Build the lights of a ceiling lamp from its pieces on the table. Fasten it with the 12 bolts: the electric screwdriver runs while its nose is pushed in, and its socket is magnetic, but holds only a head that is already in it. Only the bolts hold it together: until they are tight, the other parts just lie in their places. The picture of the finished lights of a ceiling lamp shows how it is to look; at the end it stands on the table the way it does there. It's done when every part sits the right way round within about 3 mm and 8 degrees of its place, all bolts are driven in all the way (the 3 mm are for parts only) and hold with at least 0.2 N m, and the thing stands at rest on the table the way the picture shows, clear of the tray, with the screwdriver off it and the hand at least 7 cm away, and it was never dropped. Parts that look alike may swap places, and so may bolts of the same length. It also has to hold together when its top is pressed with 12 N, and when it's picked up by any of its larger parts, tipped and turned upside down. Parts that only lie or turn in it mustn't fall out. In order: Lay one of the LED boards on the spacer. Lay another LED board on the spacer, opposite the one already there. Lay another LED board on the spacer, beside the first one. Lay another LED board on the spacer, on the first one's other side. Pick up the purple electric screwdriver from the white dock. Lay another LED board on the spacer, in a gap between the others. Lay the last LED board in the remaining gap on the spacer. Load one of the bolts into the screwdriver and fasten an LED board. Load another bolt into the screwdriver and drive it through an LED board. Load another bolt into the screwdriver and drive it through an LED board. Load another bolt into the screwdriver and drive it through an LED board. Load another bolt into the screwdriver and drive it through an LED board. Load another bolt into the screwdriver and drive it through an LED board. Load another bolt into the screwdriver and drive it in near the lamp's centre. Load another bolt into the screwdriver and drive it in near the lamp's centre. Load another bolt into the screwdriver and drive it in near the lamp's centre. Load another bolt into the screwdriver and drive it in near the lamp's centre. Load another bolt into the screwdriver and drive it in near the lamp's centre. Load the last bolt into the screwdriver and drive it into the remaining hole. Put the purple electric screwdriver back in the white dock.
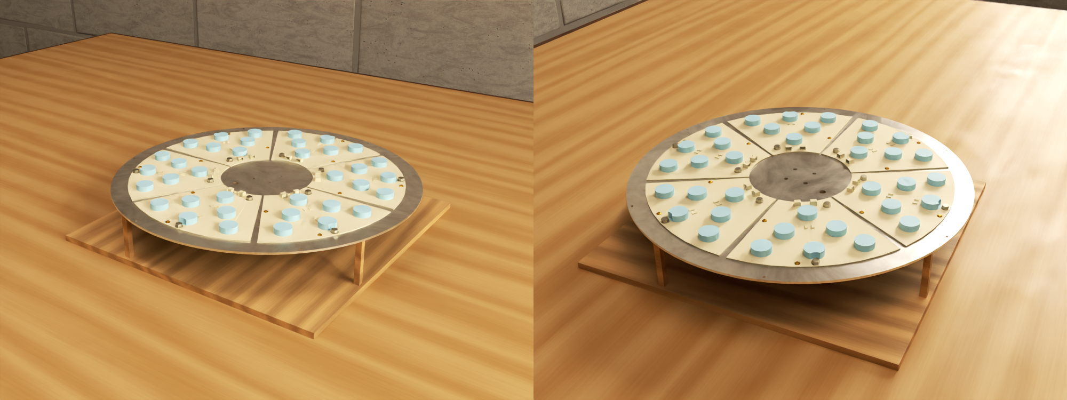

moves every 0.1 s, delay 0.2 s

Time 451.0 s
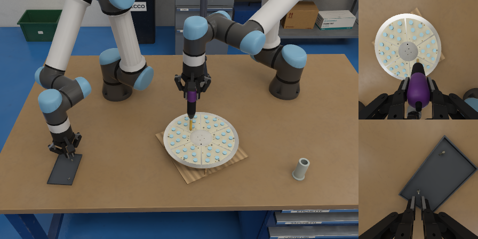C545 R394748451499600499418499443014 L516696480499600499400499508035

hold
hold
hold
hold
hold
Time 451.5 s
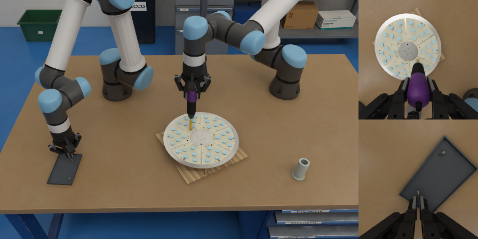C545 R394748451499600499418499443005 L516696480499600499400499508035

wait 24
R500501500500499500500
R500503500500497500500
R500505500500497500500
R499505499500497500500
R499505499
R500505500500499500500
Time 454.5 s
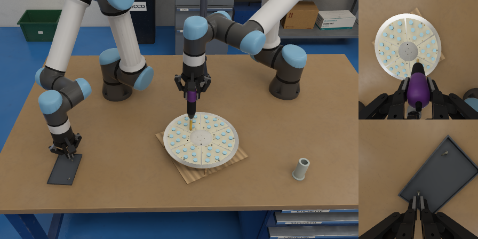C545 R394750451500600500421499439005 L516696480499600499400499508035

R500504501
R500503500
hold
hold
hold
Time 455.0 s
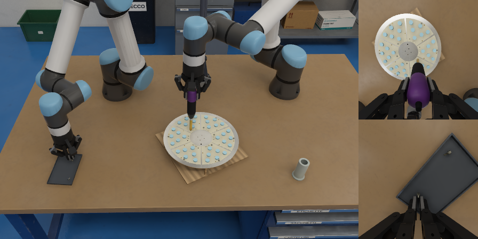C545 R394752451500600500421500439005 L516696480499600499400499508035

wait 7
R500500500500499501500
hold
R500500499
R500500498
R500500498
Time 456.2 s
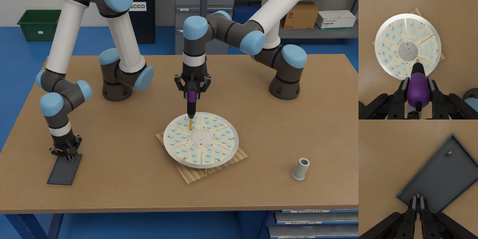C545 R394752451499600500422499438005 L516696480499600499400499508035

R500500498
hold
R500500499501500500495
hold
hold
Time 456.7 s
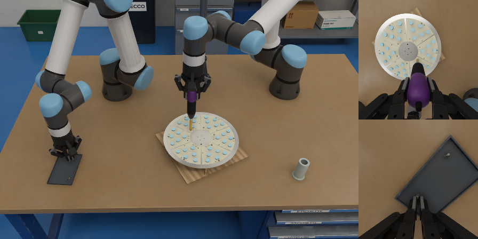C545 R394752450499600500422499438002 L516696480499600499400499508035

hold
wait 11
R500498500 L500496500
R501494500 L500490499
R505488500498498499500 L499482494
R514483499496495497500 L498472485
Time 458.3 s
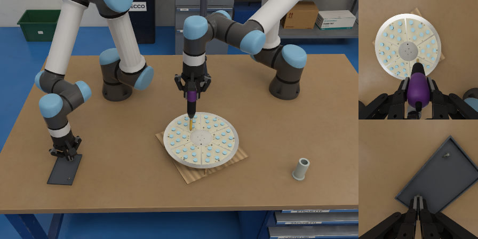C545 R394751450499600500422499438002 L516694480499600499400499508035

R526481498495492495500 L496464476500501500500
R538481496493488492500 L494461468
R546483495490484489500 L493463463500501500500
R550485494489482487500 L493465460
R549486495490482485500 L493467461500501501500
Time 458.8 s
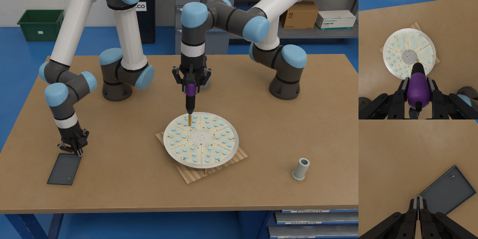C545 R410741448511599489435499424002 L513676466499600499400499510035

R548486495492482484500 L493470463
R549486495492482484500 L494475468500501500500
R549486496493482484500 L496484475
R550486496494481483500 L497493483
R550486496496481482500 L498503492
